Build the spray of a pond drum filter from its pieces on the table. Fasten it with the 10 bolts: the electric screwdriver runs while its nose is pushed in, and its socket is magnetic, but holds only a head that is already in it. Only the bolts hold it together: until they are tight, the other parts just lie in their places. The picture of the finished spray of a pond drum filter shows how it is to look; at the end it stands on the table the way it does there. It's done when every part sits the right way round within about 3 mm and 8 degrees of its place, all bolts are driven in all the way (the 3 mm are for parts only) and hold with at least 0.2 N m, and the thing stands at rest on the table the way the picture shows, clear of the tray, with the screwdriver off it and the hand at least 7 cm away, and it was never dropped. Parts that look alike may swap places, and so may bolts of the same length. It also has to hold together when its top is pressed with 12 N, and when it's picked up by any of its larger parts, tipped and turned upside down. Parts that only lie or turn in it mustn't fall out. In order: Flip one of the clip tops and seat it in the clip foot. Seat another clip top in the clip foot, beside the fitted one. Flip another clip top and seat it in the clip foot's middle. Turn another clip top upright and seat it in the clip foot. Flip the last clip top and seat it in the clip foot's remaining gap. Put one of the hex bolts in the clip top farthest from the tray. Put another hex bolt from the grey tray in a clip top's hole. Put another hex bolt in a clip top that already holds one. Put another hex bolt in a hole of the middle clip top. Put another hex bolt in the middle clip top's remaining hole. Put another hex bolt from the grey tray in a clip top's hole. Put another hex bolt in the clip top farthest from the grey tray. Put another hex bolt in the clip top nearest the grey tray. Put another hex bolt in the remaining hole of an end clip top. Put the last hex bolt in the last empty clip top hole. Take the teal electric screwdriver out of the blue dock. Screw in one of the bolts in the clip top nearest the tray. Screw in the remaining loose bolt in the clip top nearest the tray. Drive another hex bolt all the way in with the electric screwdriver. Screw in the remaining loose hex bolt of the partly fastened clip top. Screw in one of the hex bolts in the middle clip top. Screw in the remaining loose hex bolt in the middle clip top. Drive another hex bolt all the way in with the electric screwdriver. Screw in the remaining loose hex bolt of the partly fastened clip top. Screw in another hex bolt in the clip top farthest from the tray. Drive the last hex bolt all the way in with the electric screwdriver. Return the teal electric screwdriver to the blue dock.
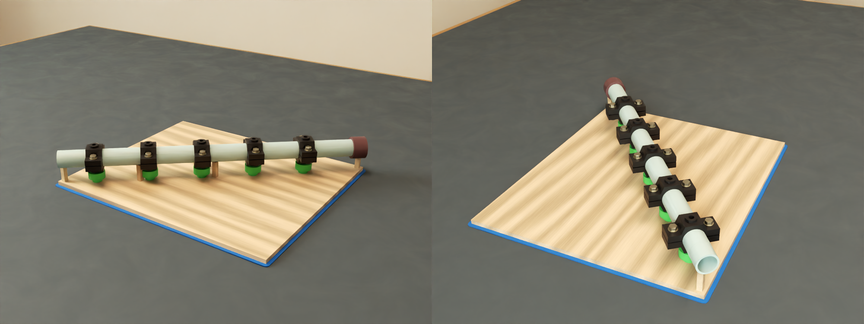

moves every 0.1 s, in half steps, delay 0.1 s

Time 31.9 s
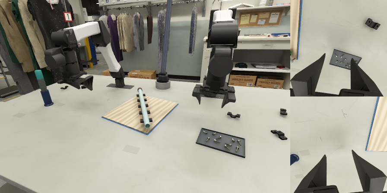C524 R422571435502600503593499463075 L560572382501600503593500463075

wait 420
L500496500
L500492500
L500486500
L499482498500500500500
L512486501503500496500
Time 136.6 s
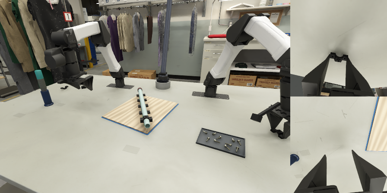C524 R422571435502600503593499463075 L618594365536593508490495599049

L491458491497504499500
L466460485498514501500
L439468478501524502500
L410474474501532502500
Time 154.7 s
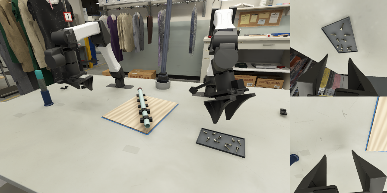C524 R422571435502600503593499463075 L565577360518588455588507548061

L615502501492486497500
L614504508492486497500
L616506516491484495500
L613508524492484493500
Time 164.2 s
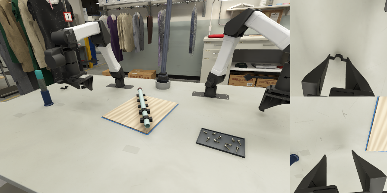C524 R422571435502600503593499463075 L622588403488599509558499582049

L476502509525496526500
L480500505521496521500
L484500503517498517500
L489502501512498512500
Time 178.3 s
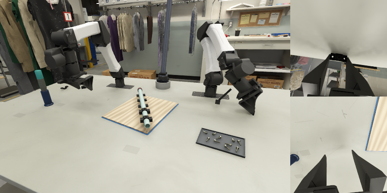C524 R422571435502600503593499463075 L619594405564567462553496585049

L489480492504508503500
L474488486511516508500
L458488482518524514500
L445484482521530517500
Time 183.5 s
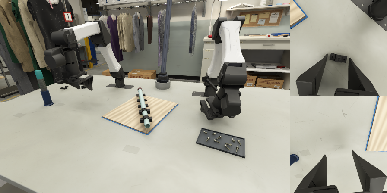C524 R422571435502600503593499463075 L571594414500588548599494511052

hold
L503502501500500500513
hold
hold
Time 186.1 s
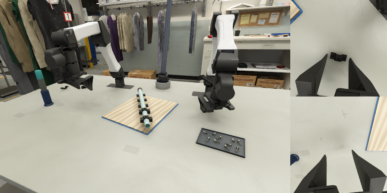C524 R422571435502600503593499463075 L572593413504598521599493512064

L501504497455500494500
L502502499458500495500
L502502499465500496500
L502502499471500498500
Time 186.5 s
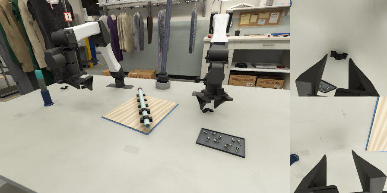C524 R422571435502600503593499463075 L572593412507599489599494513064

L499502498478500499500
L500500500482498500500
L500500500489498501500
L502502499491498500500
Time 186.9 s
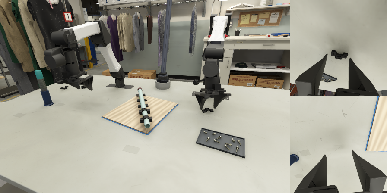C524 R422571435502600503593499463075 L572594412508596473599496514064

hold
L500500500496500500500
hold
hold
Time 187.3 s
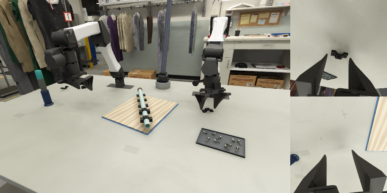C524 R422571435502600503593499463075 L572594412508595469599496514064

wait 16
L500502500500500500500
L503508501500504500500
L504512500502506499500
L504514500
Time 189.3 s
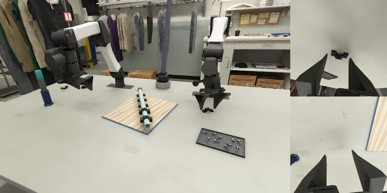C524 R422571435502600503593499463075 L572594412507595469599497512064

L502512499
L501510502
hold
hold
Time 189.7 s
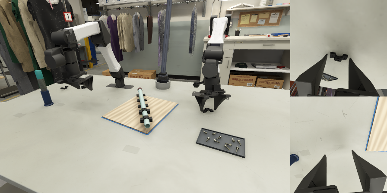C524 R422571435502600503593499463075 L572596411507595469599496512064

L501504502502500499482
hold
hold
L501502502500500500495
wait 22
L500498500
L500490500
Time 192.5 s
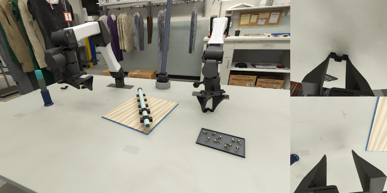C524 R422571435502600503593499463075 L572596412507595469599496512049

L500482500
L498478496498500501500
L493476494
L488474493
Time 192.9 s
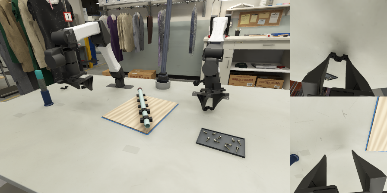C524 R422571435502600503593499463075 L572593412508595469599496512049

L475470485499500498500
L456466477
L435464471
L418464468500498500500
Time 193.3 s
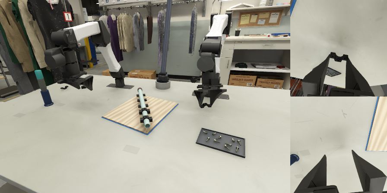C524 R422571435502600503593499463075 L566587408508595469599495511049

L407466471
L400470474500498500500
L397474482
L393478488
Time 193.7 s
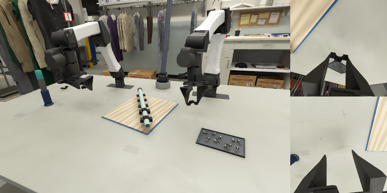C524 R422571435502600503593499463075 L548581403508595469599496512049

L393484497
L390490505497498499500
L391496513
L391500522497500499500
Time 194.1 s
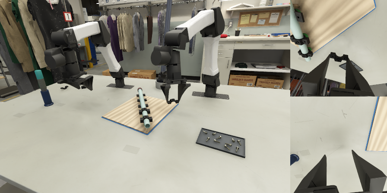C524 R422571435502600503593499463075 L526578402508594468599496513049

L398504528497500499500
L407508533496500500500
L422510532
L437512532
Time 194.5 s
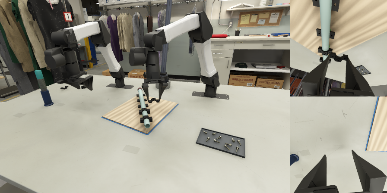C524 R422571435502600503593499463075 L507578408508594466599496513049

L451512527498498501500
L465512523
L475512518
L484514514
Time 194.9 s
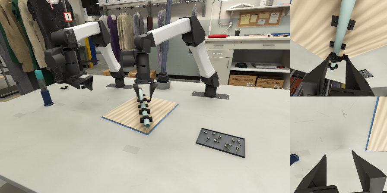C524 R422571435502600503593499463075 L498580413507594466599497514049

L491512509
L494508505
hold
hold
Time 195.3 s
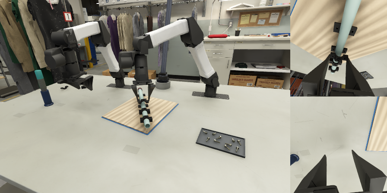C524 R422571435502600503593499463075 L496582414508594466599497514049

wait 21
L498506501
L498508501
L499512503
L500514504
L500516504
L499516503
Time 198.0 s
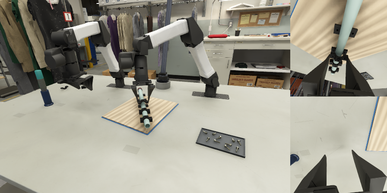C524 R422571435502600503593499463075 L496583415507594466599497514049

L500514500
L500512500
L500512500
hold
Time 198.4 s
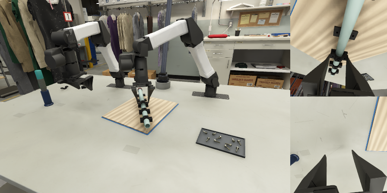C524 R422571435502600503593499463075 L496584415507594466599497514049

L500510500
hold
hold
hold
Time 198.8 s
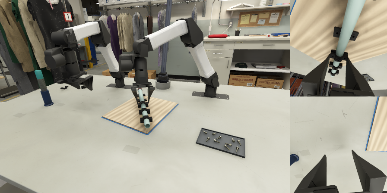C524 R422571435502600503593499463075 L496585415507594466599498514049

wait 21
L500510500
hold
L502510499
L502510499
hold
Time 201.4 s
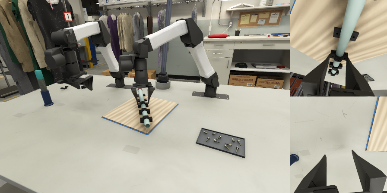C524 R422571435502600503593499463075 L496585415507594466599498514049

L500508500499500498514
L500508500499500498513
hold
hold
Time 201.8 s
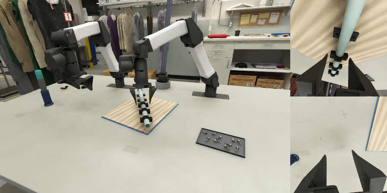C524 R422571435502600503593499463075 L496586415507594466599497514063

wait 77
L500504500
R500496500 L500496500
R500490500 L502486499500500500500
R500484500 L500480500
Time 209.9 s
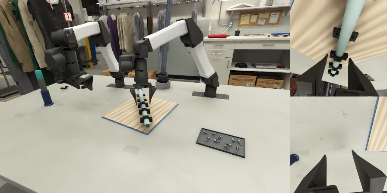C524 R422570435502600503593499463075 L496585415508594466599497514062

R498482501 L498476501
R486482509500508504500 L503468492
R475484516498518510500 L507462488501500502500
R454490535497532517500 L525460473503500501500
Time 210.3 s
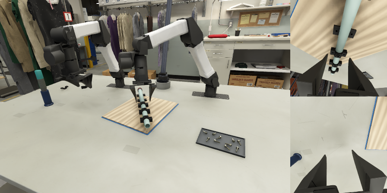C524 R421568436501600503592500462075 L496582415508594466599497514062

R441496552497544521500 L544462457504502500500
R431502570496556529500 L561466442505502502500
R427508581494564534496 L574472437505502502500
R428512591495568536500 L584476439505504502500
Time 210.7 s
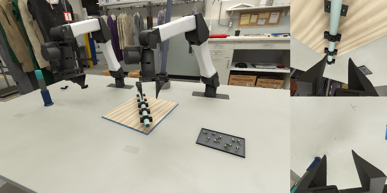C524 R408567447484599503573513433075 L506575406507595469599497513062

R433514598495568536500 L590480442504506503500
R442516602493570537500 L594480447504506505500
R453518606491570537500 L596482450
R461520611492570539500 L599482456502504504500
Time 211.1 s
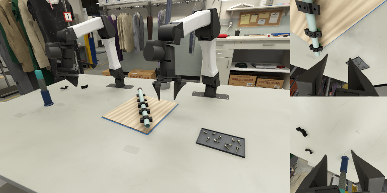C524 R395570466463592511530523407071 L524572394505596471599498510062

R469522612492570539495 L603484465502506504500
R476524613493570541500 L605486470500506504500
R485526613493570541500 L608490476497506504500
R495526606494564538500 L610492484497508504500
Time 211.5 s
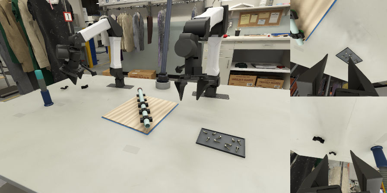C524 R389575488448581528477518404066 L544569387502596471600500508062

R499524598495558536500 L610492490496508502500
R503522582497548530500 L609494497496508502500
R507522567497538526500 L607496503494508501500
R508522549499528521503 L604498509494506501500
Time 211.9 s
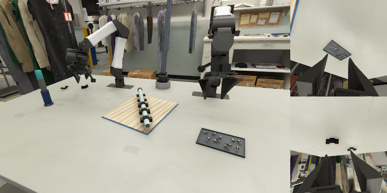C524 R388579506444570545441506419066 L566568385500595469600501503062

R505520535500520513500 L593500514493506499500
R503518521499512507500 L577502517493506499500
R503516512499508503495 L563504517495506498500
R502512504 L548502513496504500500
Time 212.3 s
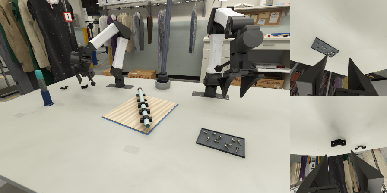C524 R389583512445566551432500426067 L584568387500593464600500499062

R500510500500500500500 L536502510496504500500
L524502509
L516500506
R501502502 L511500504
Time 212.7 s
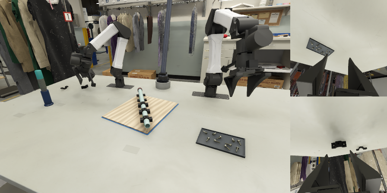C524 R389584512445566551432500427064 L590569389500593462600499498062

L508500503
hold
hold
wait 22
R497508504499500503500
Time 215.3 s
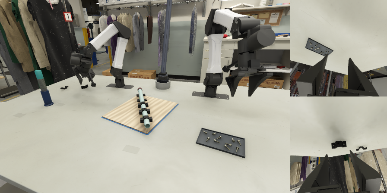C524 R389584512445566551432500427064 L591569389500593462600499498062

R492516506498500505500
R488520508497500508500
R488518508497500508500
R494518505
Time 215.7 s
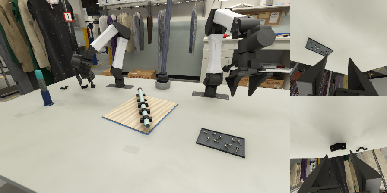C524 R387587513442564550432497427064 L591569389500593462600499498062

R499520503
R501520502
R501520502
R500516500
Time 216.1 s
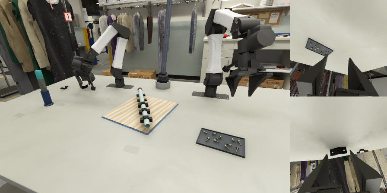C524 R387590514441564550432495427064 L591569389500593462600499498062

R502514499
hold
hold
hold
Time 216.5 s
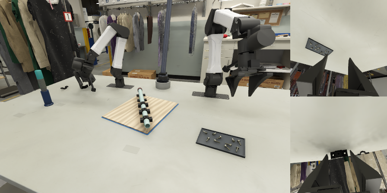C524 R387592514442564550432495427064 L591569389500593462600499498062

R501504502500500500481
hold
hold
R502502499
hold
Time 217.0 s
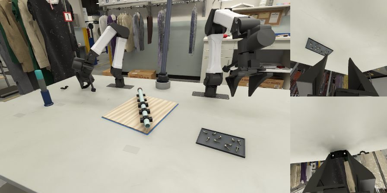C524 R387592514441564550432495426048 L591569389500593462600499498062

R504502503502502499495
hold
R501502502
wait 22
R500498500
R500490500500500500500
R497482499
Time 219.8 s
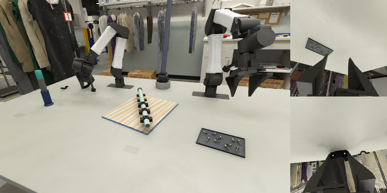C524 R387592514441563550432495427048 L591569389500593462600499498062

R496476497
R497474495498498501500
R499472485498492496500
R502478472494486487500
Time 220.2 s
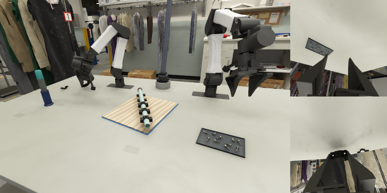C524 R387589514442564550432496427048 L591569389500593462600499498062

R508488456492480477500
R515498442487472468500
R520502429484466461500
R526502424481464456500
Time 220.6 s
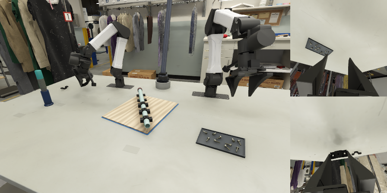C524 R389587506446574540441501419048 L591569389500593462600499498062

R533500420481464456500
R539500424481466454500
R546500428482468453500
R546502434484470452500
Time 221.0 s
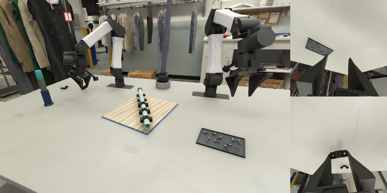C524 R396587491465592518463504407048 L591569389500593462600499498062

R549502439483472450500
R551504445485476450500
R552502447487478449500
R551500448488480450500
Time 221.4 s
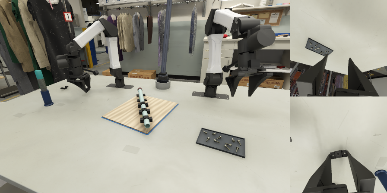C524 R406588480496600505482504402048 L591569389500593462600499498062

R544498453488484455500
R540500459490488460500
R533502467493492466500
R526508475494494474500
